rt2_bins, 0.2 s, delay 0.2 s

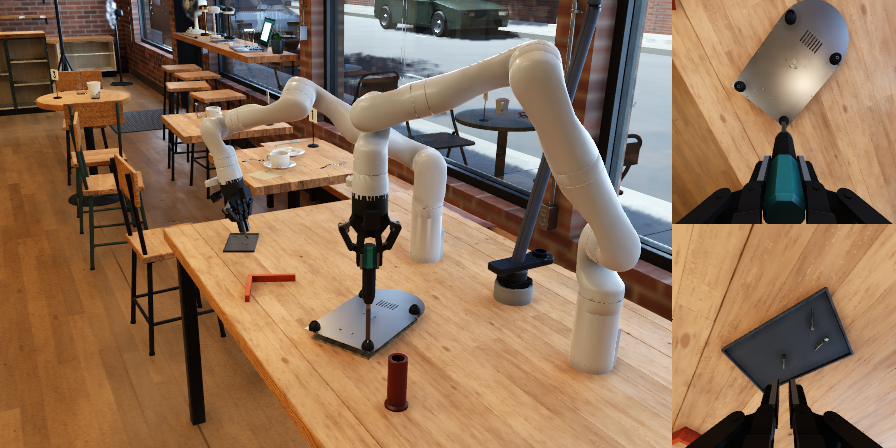R 514 -667 828, -15 23 -96, -84 -54 0, 10. L 490 93 1006, -1 0 -100, -92 39 1, 27. Camera 1146 1254 1576, -42 -84 -35, -90 44 0

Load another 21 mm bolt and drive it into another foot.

0 128 128 119 128 128 126 225 128 128 126 128 128 128 203
